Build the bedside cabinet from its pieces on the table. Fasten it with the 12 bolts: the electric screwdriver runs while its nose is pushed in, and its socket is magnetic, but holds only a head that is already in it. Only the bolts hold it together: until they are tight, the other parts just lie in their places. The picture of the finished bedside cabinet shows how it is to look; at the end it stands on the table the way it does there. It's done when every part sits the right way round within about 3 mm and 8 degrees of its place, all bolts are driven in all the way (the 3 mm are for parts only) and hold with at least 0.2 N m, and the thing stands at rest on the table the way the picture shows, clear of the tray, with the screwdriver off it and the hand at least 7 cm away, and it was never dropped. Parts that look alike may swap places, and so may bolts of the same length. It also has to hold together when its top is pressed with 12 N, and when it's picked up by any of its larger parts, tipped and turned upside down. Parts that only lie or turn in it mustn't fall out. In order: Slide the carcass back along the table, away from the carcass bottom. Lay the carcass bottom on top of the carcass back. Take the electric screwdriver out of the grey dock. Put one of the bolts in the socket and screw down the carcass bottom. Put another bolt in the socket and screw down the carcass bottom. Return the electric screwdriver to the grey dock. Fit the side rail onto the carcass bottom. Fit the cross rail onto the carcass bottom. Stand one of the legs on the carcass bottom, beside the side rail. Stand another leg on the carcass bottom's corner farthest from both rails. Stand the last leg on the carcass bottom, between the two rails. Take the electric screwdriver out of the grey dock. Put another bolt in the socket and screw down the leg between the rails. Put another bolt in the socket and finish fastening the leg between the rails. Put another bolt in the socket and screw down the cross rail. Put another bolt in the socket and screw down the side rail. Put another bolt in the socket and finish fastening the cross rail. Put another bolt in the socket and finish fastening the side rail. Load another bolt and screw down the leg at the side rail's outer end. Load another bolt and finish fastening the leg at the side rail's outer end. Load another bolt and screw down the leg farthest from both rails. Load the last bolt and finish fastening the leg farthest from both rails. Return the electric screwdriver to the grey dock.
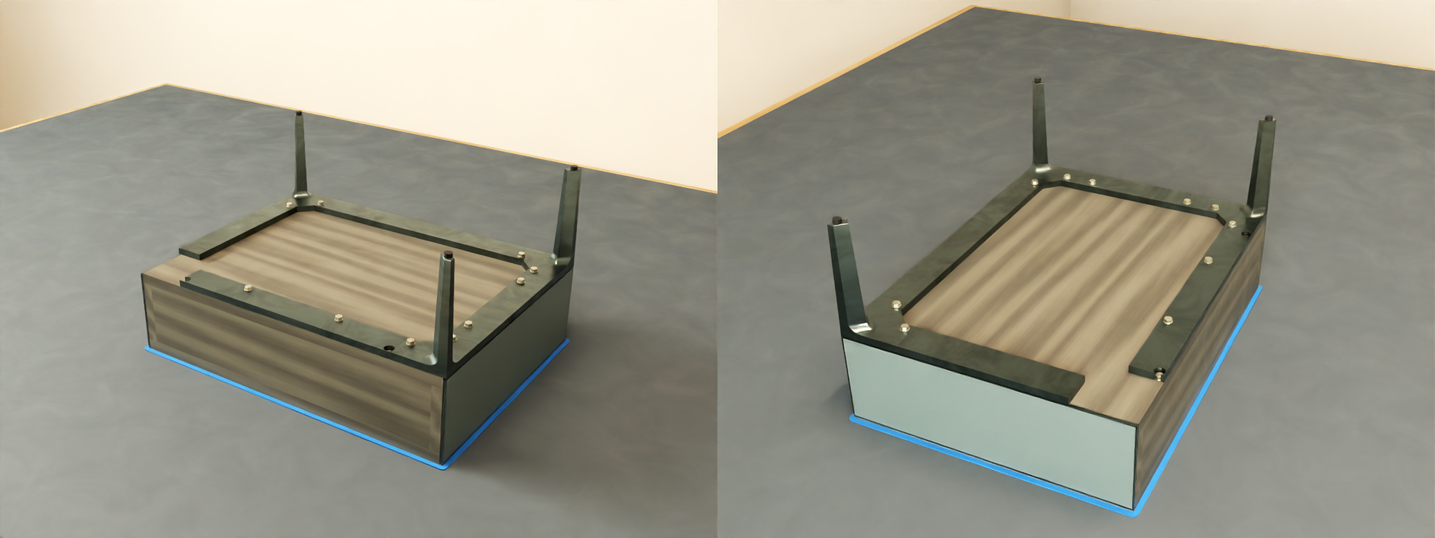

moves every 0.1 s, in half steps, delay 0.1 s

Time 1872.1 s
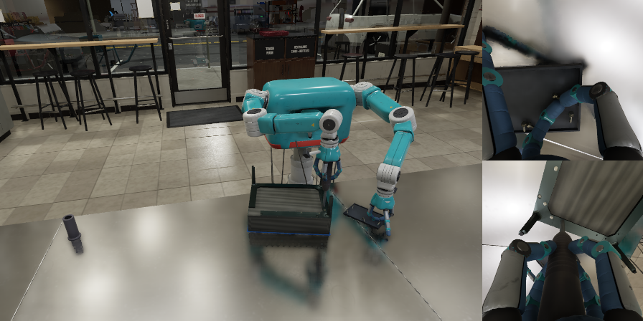C527 R574644501503600502548497588025t500481622i518500622m500520622r481500622e511602537 L632697503500600500600500495000t500505611i596500609m500494611r404500609e665613560

Rt501524485i466505476m504465474r531506479 L501496503i495500504m500504497r504500504
Rt501524485i466505476m504465474r531506479 L502490501i495500504m500505497r503500503
Rt501524485i466505476m504465474r531506479 L500484500i495500504m500505496r505500504
Rt501524485i466505476m504464474r532506479 L498480499t500496498i495500504m500507496r505500504
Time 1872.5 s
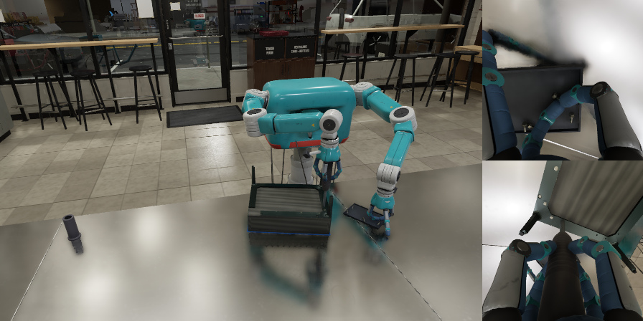C527 R574644501503600502548497588025t500481622i518500622m500520622r481500622e512602537 L632697503500600500600500495000t500505610i591500613m500494610r408500612e666612560

Rt501524485i466505476m504464474r532506479 L498478499i494500504r505500504
Rt501524485i466505476m504464474r532506479 L500478500i497500502r506500504
Rt501524485i466505476m504465474r531506479 L500476500t500496497i498500501m500507495
Rt501524485i466505476m504465474r531506479 L498480499i497500502
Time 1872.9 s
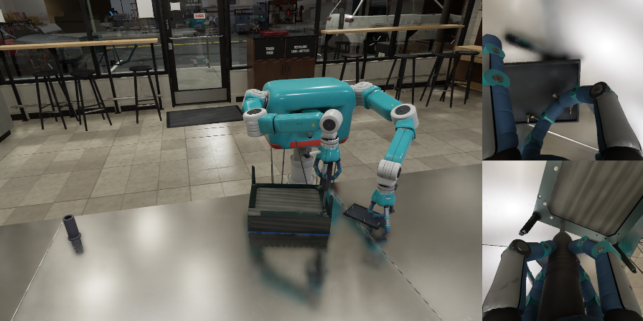C527 R574644501503600502548497588025t500481622i518500622m500520622r481500622e512602537 L632692503500600500600500495000t500505611i585500617m500494611r415500617e667609560

Rt501524485i466505476m504464474r531506479 Li496500502r504500502
Rt501524485i466505476m504464474r532506479 Li496500502r505500502
Rt501524485i466505476m504464474r532506479 Lr505500502
Rt501524485i466505476m504465474r531506479 Lt500496498i497500501m500506496r504500502
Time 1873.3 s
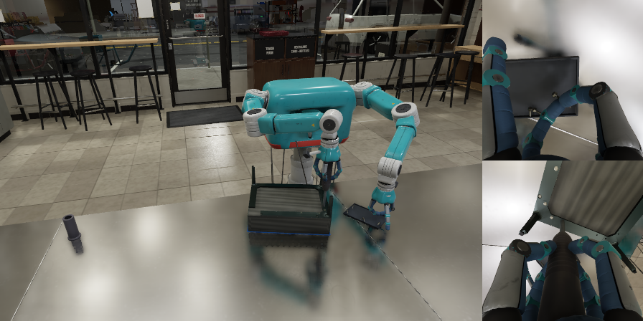C527 R574644501503600502548497588025t500481622i518500622m500520622r481500622e512602537 L631691503500600500600500495000t500504611i581500619m500494611r420500620e667609560

Rt501524485i466505476m504465474r531506479 Lt500497498m500505496r500500501
Rt501524485i466505476m504464474r531506479 Li501500500r498500499
Rt501524485i466505476m504464474r532506479 Li503500499r497500498
Rt501524485i466505476m504464474r531506479 Li503500498r497500498
Rt501524485i466505476m504465474r531506479 Lr497500498
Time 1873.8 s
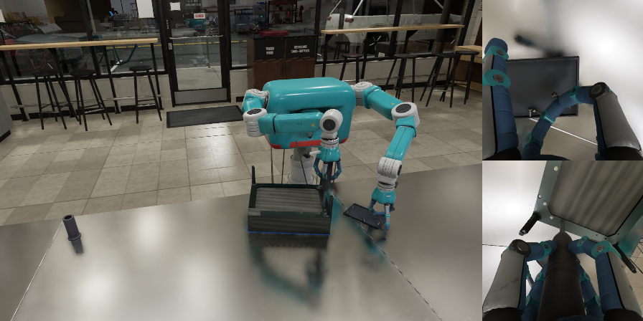C527 R574644501503600502548497588025t500481622i518500622m500520622r481500622e512602537 L631691503500600500600500495000t500504611i582500619m500494611r420500619e667609560

Rt501524485i466505476m504465474r531506479 Li501500499
Rt501524485i466505476m504464474r531506479
Rt501524485i466505476m504464474r531506479 L500496500
Rt501524485i466505476m504464474r531506479 Li501500500r499500500
Rt501524485i466505476m504465474r531506479
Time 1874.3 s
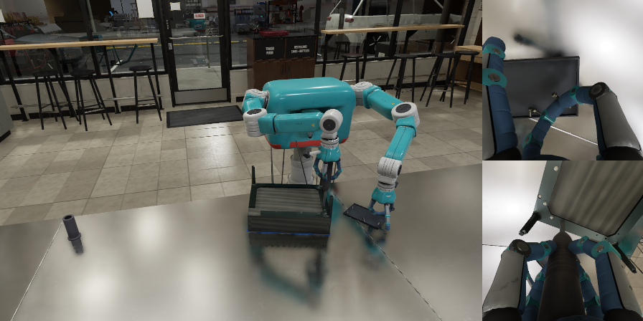C527 R574644501503600502548497588025t500481622i518500622m500520622r481500622e512602537 L631691503500600500600500495000t500504610i583500618m500495611r417500618e667608560

Rt501524485i466505476m504465474r531506479
Rt501524485i466505476m504464474r531506479
Rt501524485i466505476m504464474r531506479 Li500500499
Rt501524485i466505476m504464474r531506479 Li501500499
Rt501524485i466505476m504465474r531506479 Li500500499
Rt501524485i466505476m504465474r531506479
Rt501524485i466505476m504464474r531506479
Rt501524485i466505476m503464474r531506479
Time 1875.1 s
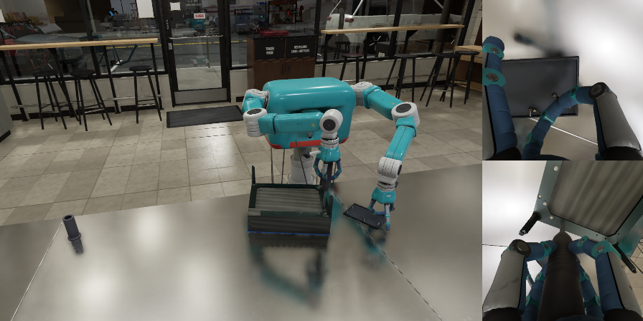C527 R574644501503600502548497588025t500481622i518500622m500520622r481500622e512602537 L631691503500600500600500495000t500504610i583500617m500495610r417500618e667608560

Rt501524485i466505476m504464474r531506479
Rt501524485i466505476m504465474r531506479 Li500500501
Rt501524485i466505476m504465474r531506479
Rt501524485i466505476m503464474r531506479
Rt501524485i466505476m503464474r531506479
Rt501524485i466505476m503464474r531506479
Rt501524485i466505476m503465474r531506479
Rt501524485i466505476m503465474r531506479 L499496502500502500500m500505497
Rt501524485i466505476m503464474r531506479 L499492502500506500500
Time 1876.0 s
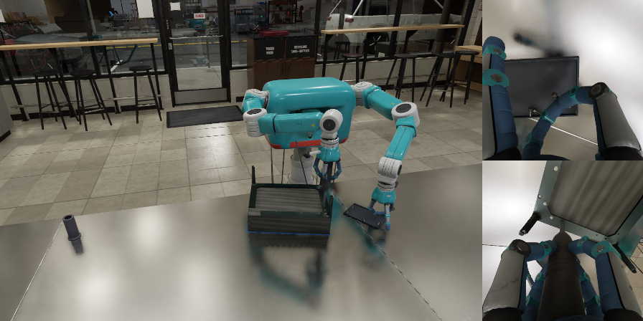C527 R574644501503600502548497588025t500481622i518500622m500520622r481500622e512602537 L631691503500600500600500495000t500504610i583500618m500495610r417500618e667608560

Rt501524485i466505476m503464474r531506479 L496490503498514504500
Rt501524485i466505476m503464474r531506479 L495490504495524504500t500497498
Rt501524485i466505476m503465474r531506479 L496490507495530504500
Rt501524485i466505476m503465474r531506479 L495490506495534506500
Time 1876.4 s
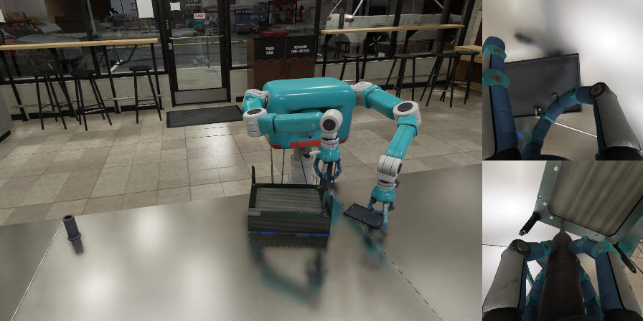C527 R574644501503600502548497588025t500481622i518500622m500520622r481500622e512602537 L631689504498600498599501484000t500504610i583500618m500495611r417500618e669607560

Rt501524485i466505476m503464474r531506479 L493492505494536508500
Rt501524485i466505476m503464474r531506479 L495492504495536506500
Rt501524485i466506476m503464474r531506479 L495490504495536506500
Rt501524485i466506476m503464474r531506479 L497490505495534506500
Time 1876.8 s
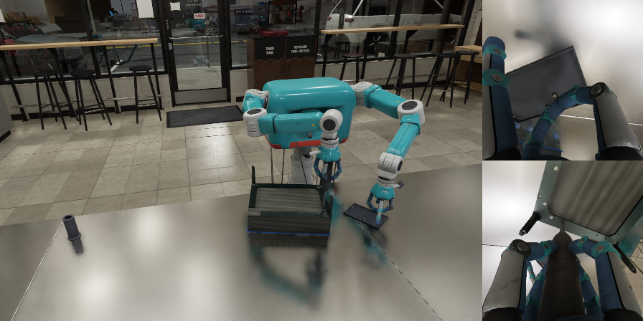C527 R574644501503600502548497588025t500481622i518500622m500520622r481500622e512602537 L629688505492600495589505455000t500504611i583500618m500495611r417500618e674606562

Rt501524485i466505476m503465474r531506479 L497490505496534507500
Rt501524485i466506476m503465474r531506479 L496490503496534507500
Rt501524485i466506476m503464474r531506479 L495492504494536508500
Rt501524485i466506476m503464474r531506479 L495492506494536508500
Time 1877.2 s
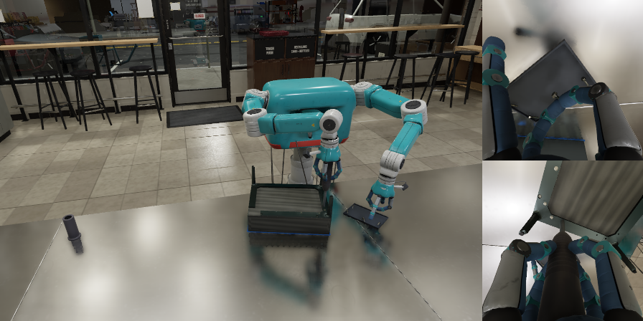C527 R574644501503600502548497588025t500481622i518500622m500520622r481500622e512602537 L629686506486599494577507436000t500504611i583500618m500495611r417500618e677607563

Rt501524485i466506476m503465474r531506479 L497490505495534506500
Rt501524485i466506476m503464474r531506479 L495490504495534506500
Rt501524485i466506476m503464474r531506479 L495490506495534506500
Rt501524485i466506476m503464474r531506479 L495490504492534507500
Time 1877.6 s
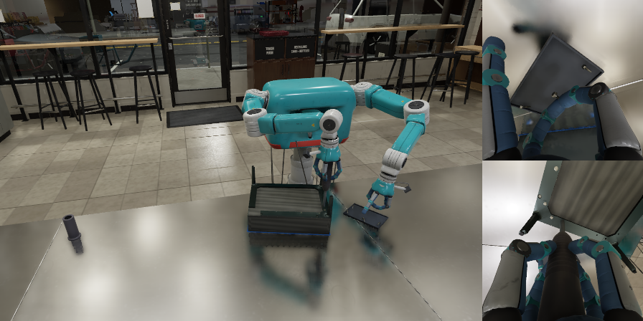C527 R574644501503600502548497588025t500481622i518500622m500520622r481500622e512602537 L627685508479598494553507416000t500504611i583500618m500495611r417500618e681608565

Rt501524485i466506476m503465474r531506479 L495490504492534507500
Rt501524485i466506476m503465474r531506479 L495490504490534506500
Rt501524485i466506476m503464474r531506479 L495488504488534505500
Rt501524485i466506476m503464474r531506479 L495490504487532504500
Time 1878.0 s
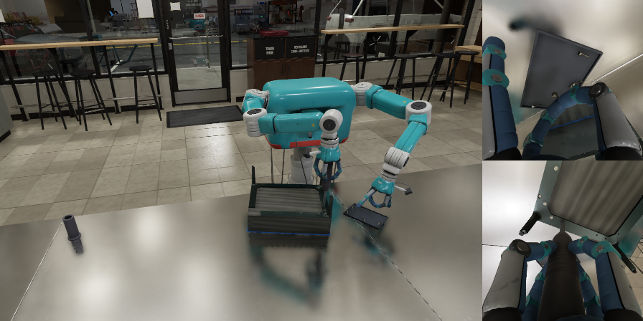C527 R574644501503600502548497588025t500481622i518500622m500520622r481500622e512602537 L626683509473596494529502404000t500504611i583500618m500495611r417500618e684609566

Rt501524485i466506476m503464474r531506479 L495492506487532504500
Rt501524485i466506476m503465474r531506479 L494492503486532506500
Rt501524485i466506476m503465474r531506479 L494490503486532506500
Rt501524485i466506476m503464474r531506479 L495488504487532504500
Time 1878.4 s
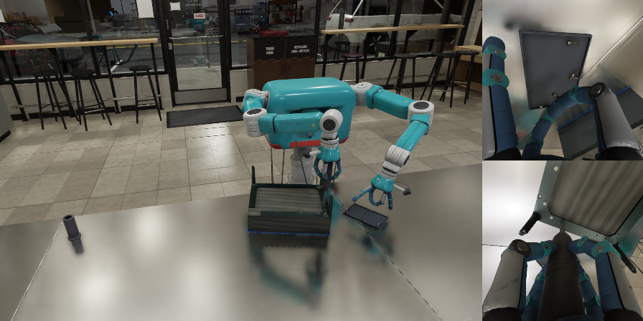C527 R574644501503600502548497588025t500481622i518500622m500520622r481500622e512602537 L625681510467594491505492400000t500504611i583500618m500495611r417500618e687610568

Rt501524485i466506476m503464474r531506479 L495490506487534504500
Rt501524485i466506476m503464474r531506479 L495492506486534506500
Rt501524485i466506476m503465474r531506479 L495492506486532506500
Rt501524485i466506476m503465474r531506479 L495492506486532506500
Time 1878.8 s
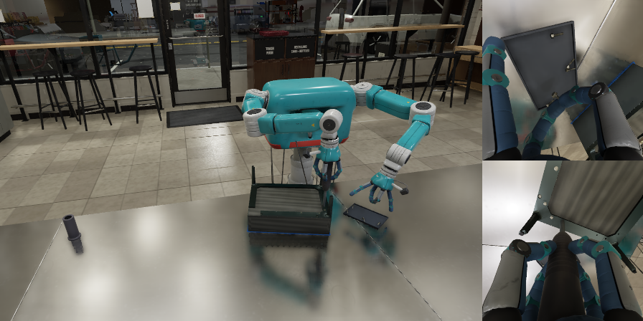C527 R574644501503600502548497588025t500481622i518500622m500520622r481500622e512602537 L624680511462592490483482403000t500504611i583500618m500495611r417500618e689611569

Rt501524485i466506476m503464474r531506479 L494492503486532506500
Rt501524485i466506476m503464474r531506479 L494490503486532506500
Rt501524485i466506476m503464474r531506479 L495490504486532506500
Rt501524485i466506476m503465474r531506479 L495490504487532504500
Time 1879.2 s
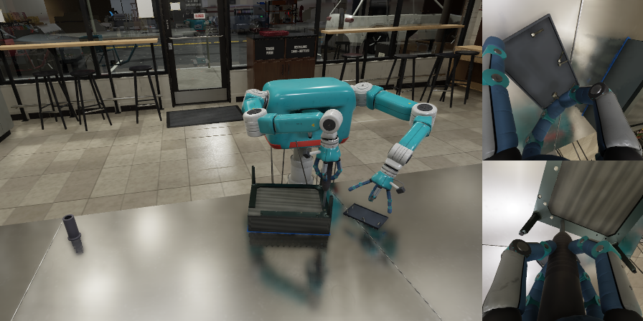C527 R574644501503600502548497588025t500481622i518500622m500520622r481500622e512602537 L622678512456589490461471413000t500504611i583500618m500495611r417500618e691613571

Rt501524485i466506476m503465474r531506479 L495492504485532503500
Rt501524485i466506476m503464474r531506479 L495492504482532504500
Rt501524485i466506476m503464474r531506479 L495492506481530506500
Rt501524485i466506476m503464474r531506479 L495490506479528505500
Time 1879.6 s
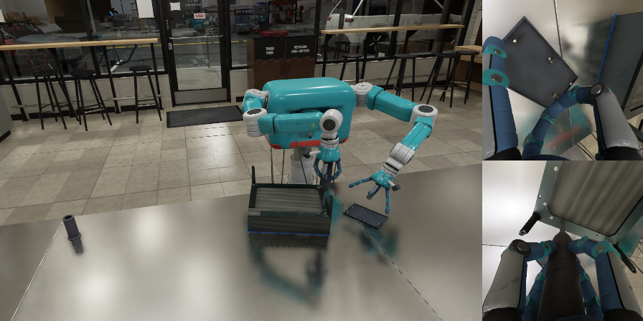C527 R574644501503600502548497588025t500481622i518500622m500520622r481500622e512602537 L621677513450586491441458432000t500504611i583500618m500495611r417500618e693616573

Rt501524485i466506476m503464474r531506479 L495492506478528504500m500506496
Rt501524485i466506476m503465474r531506479 L495490506478528504500t500496497i498500501m500507495r502500501
Rt501524485i466506476m503465474r531506479 L495490504479528505500t500497498m500505497
Rt501524485i466506476m503464474r531506479 L495492504479528505500i499500500
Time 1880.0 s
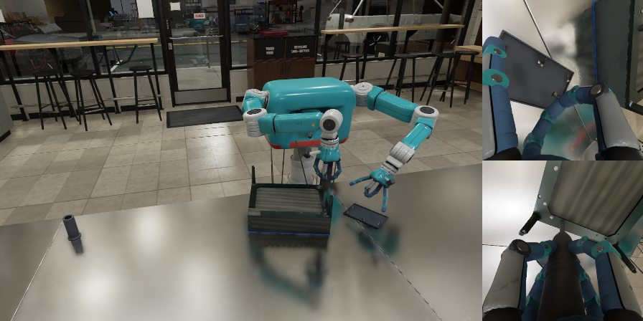C527 R574644501503600502548497588025t500481622i518500622m500520622r481500622e512602537 L620675514446583488431447451000t500504611i583500618m500495611r417500618e695617574

Rt501524485i466506476m503464474r531506479 L494492503478528504500
Rt501524485i466506476m503464474r531506479 L494490503478528504500m500505496r499500499
Rt501524485i466506476m503465474r531506479 L495490504478528504500i501500499
Rt501524485i466506476m503465474r531506479 L497490505478528504500
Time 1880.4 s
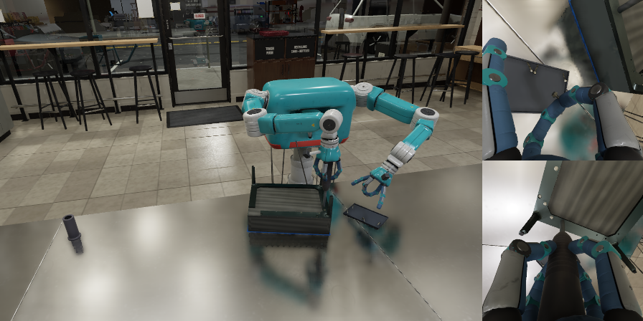C527 R574644501503600502548497588025t500481622i518500622m500520622r481500622e512602537 L619674515440579487424439477000t500504611i582500619m500495611r418500619e697620576

Rt501524485i466506476m503464474r531506479 L495490504478528504500
Rt501524485i466506476m503464474r531506479 L495492506478528504500i501500500
Rt501524485i466506476m503464474r531506479 L493490505479528505500
Rt501524485i466506476m503465474r531506479 L495490504479528505500
